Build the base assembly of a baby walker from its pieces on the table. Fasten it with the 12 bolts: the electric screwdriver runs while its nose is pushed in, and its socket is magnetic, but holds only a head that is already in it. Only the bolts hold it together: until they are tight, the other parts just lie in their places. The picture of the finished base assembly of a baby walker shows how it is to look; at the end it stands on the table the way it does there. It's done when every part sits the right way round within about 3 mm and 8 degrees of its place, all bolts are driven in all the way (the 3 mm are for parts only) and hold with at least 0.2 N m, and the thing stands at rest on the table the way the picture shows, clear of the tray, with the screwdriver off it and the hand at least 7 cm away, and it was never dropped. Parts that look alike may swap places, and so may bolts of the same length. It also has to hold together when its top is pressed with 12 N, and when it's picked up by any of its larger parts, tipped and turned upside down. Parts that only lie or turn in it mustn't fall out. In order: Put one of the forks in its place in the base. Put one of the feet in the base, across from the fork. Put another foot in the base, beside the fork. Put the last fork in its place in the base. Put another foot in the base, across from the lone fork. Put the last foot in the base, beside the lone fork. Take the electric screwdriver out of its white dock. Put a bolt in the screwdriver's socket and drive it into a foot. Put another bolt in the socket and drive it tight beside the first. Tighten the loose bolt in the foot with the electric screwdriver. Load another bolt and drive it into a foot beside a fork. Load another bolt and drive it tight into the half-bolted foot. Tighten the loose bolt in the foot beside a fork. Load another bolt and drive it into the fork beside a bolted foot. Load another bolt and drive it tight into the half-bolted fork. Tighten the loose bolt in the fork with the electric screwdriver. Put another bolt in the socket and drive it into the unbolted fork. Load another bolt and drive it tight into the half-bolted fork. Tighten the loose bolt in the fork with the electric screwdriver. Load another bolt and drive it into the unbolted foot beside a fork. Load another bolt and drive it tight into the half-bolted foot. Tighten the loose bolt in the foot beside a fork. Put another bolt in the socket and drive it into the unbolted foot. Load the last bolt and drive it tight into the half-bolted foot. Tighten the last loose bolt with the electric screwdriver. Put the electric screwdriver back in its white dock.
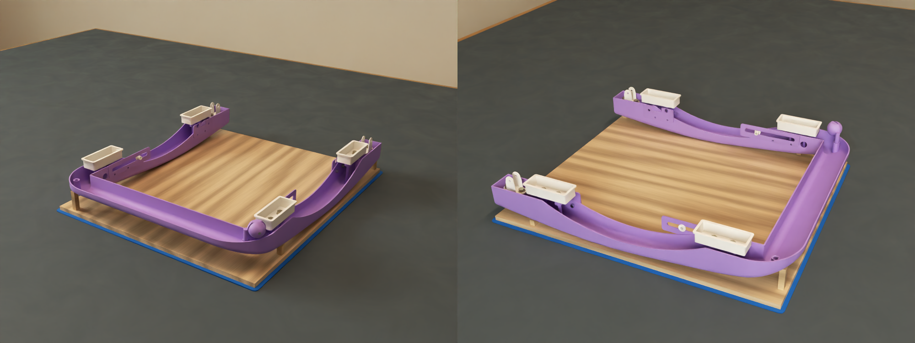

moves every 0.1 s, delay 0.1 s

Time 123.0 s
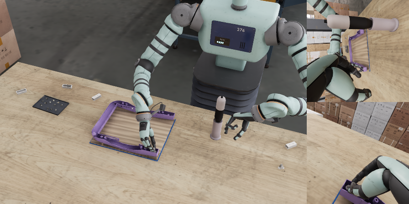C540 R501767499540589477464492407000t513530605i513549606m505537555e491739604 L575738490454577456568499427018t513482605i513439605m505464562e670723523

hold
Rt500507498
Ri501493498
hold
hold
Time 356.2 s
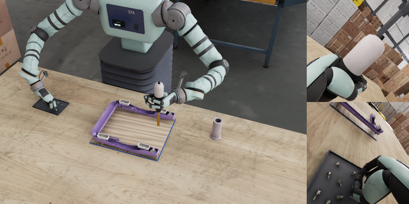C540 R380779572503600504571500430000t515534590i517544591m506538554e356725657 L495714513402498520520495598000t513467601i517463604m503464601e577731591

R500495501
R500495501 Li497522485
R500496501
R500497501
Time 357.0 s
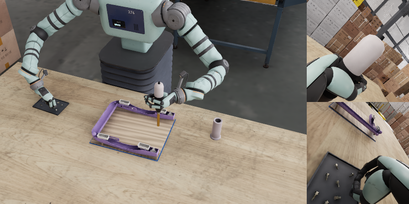C540 R380777572503600504572500430000t515534590i517544591m506538553e355725657 L495714513402498520520495598000t512468601i517463603m503464601e577731591

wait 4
Lt508485495
hold
Ri502489492
hold
Lt508484494e495505500
Le484516503
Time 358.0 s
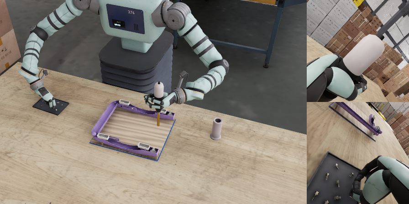C540 R380777572503600504572500430000t515534590i516544591m506538553e355725657 L495714513402498520520495598000t513468602i517463603m503464601e577731591

Le475523504
Li497523484e471524503
Le468522502
Le474516501
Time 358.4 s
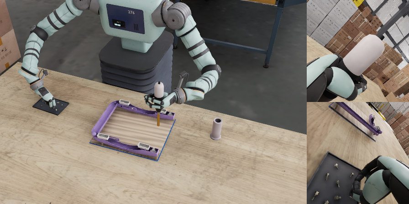C540 R380777572503600504572500430000t515534590i516544591m506538553e355725657 L495714514402498520520496598000t513468602i517463603m503464601e567740593

hold
hold
hold
hold
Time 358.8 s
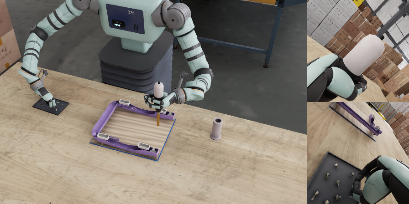C540 R380777572503600504572500430000t515534590i516544591m506538553e355725657 L495714513402498520520495598000t513468602i517463603m503464601e560745594

hold
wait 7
R501498501 L499498502
R501497501499499500500 L494498502502500499500
R503496501499498500500 L487497502505499499500
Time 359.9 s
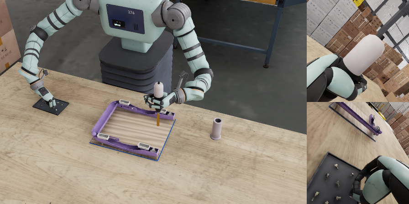C540 R380777572503600503572500431000t515534590i516544591m506538553e355725657 L493714514402498520520494598000t513468602i517463603m503464601e561744593

R507494500498496500500 L478496503508498498500
R511493499497493501500 L469497504511497497500
R516492497496491502500 L460500504514497497500e489499487
R520493496495489502500t502511494 L455504505516497497500
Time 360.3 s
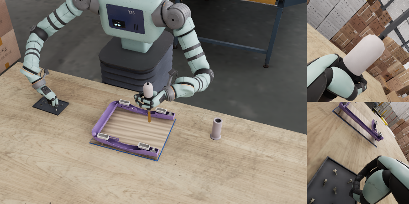C540 R384775571502600500577499436000t515534590i516544591m506538553e355725656 L483714514401498516517480597000t513468602i517463603m503464601e560743591

R523494496494487502500 L454508505517496497500
R524496497494487502500 L455513505516496497500
R524497498494487502500e509509491 L455517505516496496500e465507492
R524498498494487502500 L454521505517496496500
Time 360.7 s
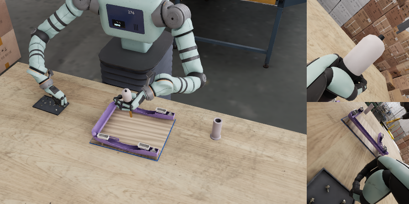C540 R394773569499600492588497452000t515534590i516544591m506538553e357726653 L463720515401497511511456589000t513468602i517463603m503464601e551744585

R523499498494487502500 L453522505517496496500
R523500497494487502500 L454522505516496496500
R523500497495487503500 L455522505516496496500
R523501497494487503500 L456522505516496496500
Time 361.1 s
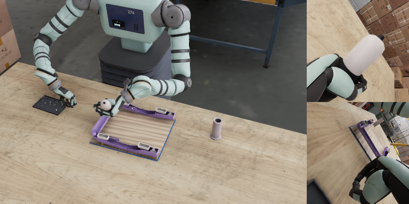C540 R404774567498599483596497471000t515534590i516544591m506538553e361730649 L442731517400500505504435576000t513468602i517463603m503464601e534747583

R524503496494487502500 L458524504515496496500e469494492
R524504496495488502500 L459527504515496497500e480489485
R522506497495489502500 L463531503514497497500e482487483
R519508498495490502500 L467533503513497497500e480488486
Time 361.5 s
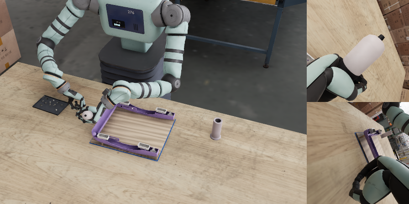C540 R414776565499597474600499490000t515534590i516544591m506538553e365732644 L423743518400503500498419559000t513468602i517463603m503464601e521745580

R514508498496492502500 L468533504512497497500
R509507499498495501500 L471530506510497497500
R505506500499498500500 L478524509508498497500
R503504501 L486518510506499498500
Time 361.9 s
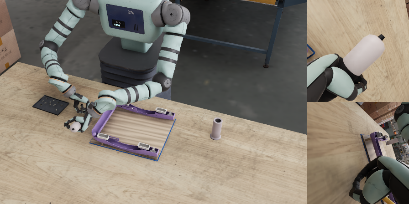C540 R419780563500595470600500501000t515534590i516544591m506538553e369735641 L410758519400506497494411545000t513468602i517463603m503464601e511741577

R502502502 L493510511503499499500
R501500501 L498504511
R501499501 L500501508
L500500505501500499500
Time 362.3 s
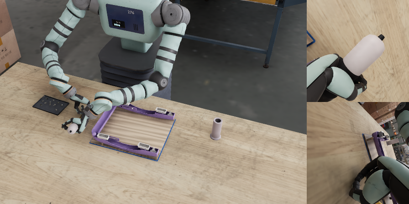C540 R419781563500595470600500501000t515534590i516544591m506538553e370736641 L407763524400507497493409541000t513468602i517463603m503464601e507742580

R500500500
Rt501511494 L501498501500500499500
hold
hold
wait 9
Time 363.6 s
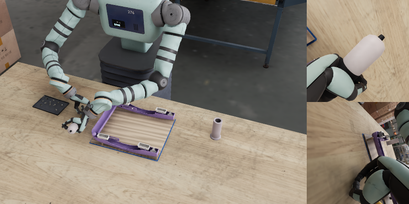C540 R419781563500595470600500501000t515534590i516544591m506538553e370736641 L407763524400507497492409540000t513468602i517463603m503464601e507742581

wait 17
Ri503488492
L501499503
L501500505
L502501508t509484494
L502503511
L501502510
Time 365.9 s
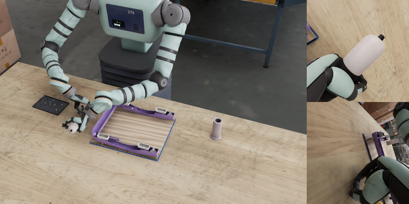C540 R419781563500595470600500501000t515534590i516544591m506538553e370736641 L407764526400507497492409540000t513468602i517463603m503464601e508743582

R501498501 L501500507
L501500505
L501499504
L501498504
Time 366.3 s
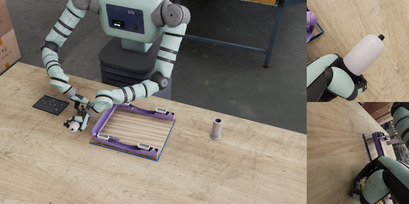C540 R419781563500595470600500501000t515534590i516544591m506538553e370736641 L407766529400507496492409540000t513468602i517463603m503464601e508745585

L501499505
L501499505
R500499500 L501499505
L501500506
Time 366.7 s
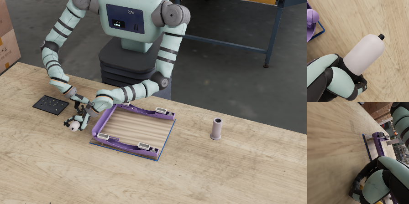C540 R419781564500595470600500501000t516534591i516544591m506538553e370736642 L407766530400507497492409541000t513468602i517463603m503464601e509746585

L501500506
L501500506
R500500499 L501499505e502501500
L500499504
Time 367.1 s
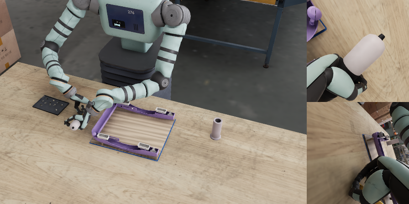C540 R419781564500595470600500501000t516534590i516544591m506538553e370736642 L407766532400507497492409541000t513468602i517463603m503464601e509746586

R500499499t500510494
L500499503
L501498503
Rt500509495i502491494 L501498502
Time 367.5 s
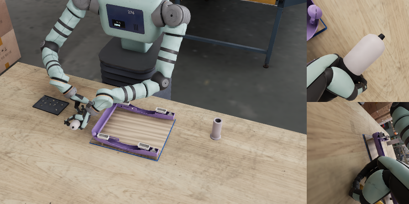C540 R419781564500595470600500501000t516534590i516543591m506538553e370736642 L407766532400508497492409541000t513468602i517463603m503464601e510746586

Rt499506497i502493496 L500499501
R501499499t498504498i501495497m500499501 L500499500
Rt498501499i501497498m500499503 L501498499
Rm500499504
